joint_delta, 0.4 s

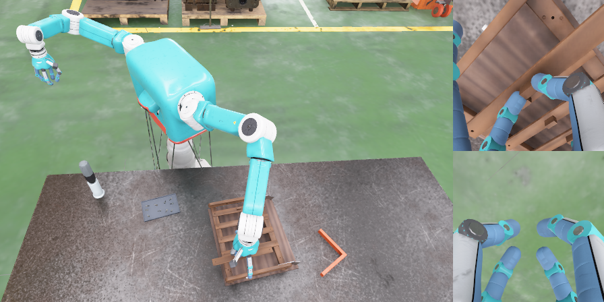R joints 88 76 -59 103 106 -104 73, 442 -320 271, 1 -1 -100, 92 -39 1, 26, tips 0 -20 123, 20 0 123, 0 20 123, -20 0 123. L joints 61 125 -105 83 -52 57 -66, 160 758 95, 1 1 -100, 93 -37 1, 12, tips 0 13 122, 75 0 122, 0 -13 123, -83 0 119. Torso joints 360. Base. Camera 477 1020 1105, -41 -51 -76, -81 58 4

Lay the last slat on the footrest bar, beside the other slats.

R500500500500500500500501i500500500m500500500r500500500 L506461397403603471371488t500487493i500500500m500518490r498500498 B500500500
